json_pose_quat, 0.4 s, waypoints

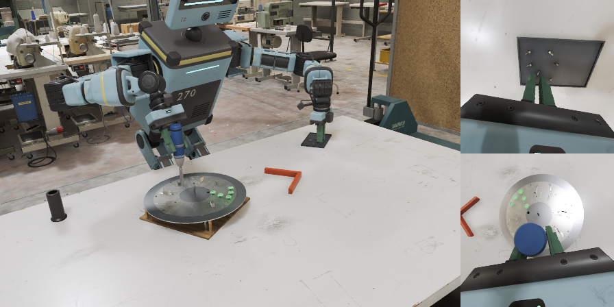R 516 -387 187, 50 -1 -86, 0 -100 1, 34. L 563 270 27, 1 0 -100, -22 98 0, 9. Base. Camera 1489 -1026 645, -69 60 -39, 67 74 -6
{"right": {"position": [0.516, -0.387, 0.187], "rotation": [0.005, 0.965, 0.000, 0.261], "gripper": 0.034}, "left": {"position": [0.563, 0.270, 0.027], "rotation": [0.004, -0.108, 0.994, 0.000], "gripper": 0.009}, "base": [0.000, 0.000, 0.000]}

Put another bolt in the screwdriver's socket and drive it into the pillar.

{"right": {"position": [0.516, -0.387, 0.184], "rotation": [-0.002, 0.966, 0.002, 0.260], "gripper": 0.000}, "left": {"position": [0.563, 0.271, 0.027], "rotation": [0.007, -0.108, 0.994, -0.001]}, "base": [0.001, 0.000, 0.000]}
